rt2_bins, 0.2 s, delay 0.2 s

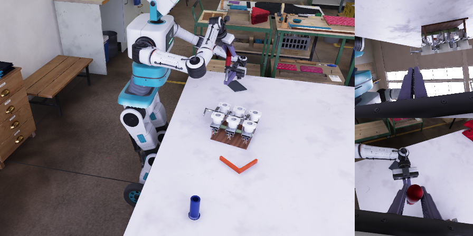R 488 51 355, 36 50 -79, 82 -58 0, 34. L 484 51 171, -31 -94 -16, 95 -31 0, 4. Base. Camera 501 -1699 1041, -15 82 -55, 98 19 2

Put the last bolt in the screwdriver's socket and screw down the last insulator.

0 128 128 128 128 128 128 255 128 128 128 128 128 128 218 128 128 128
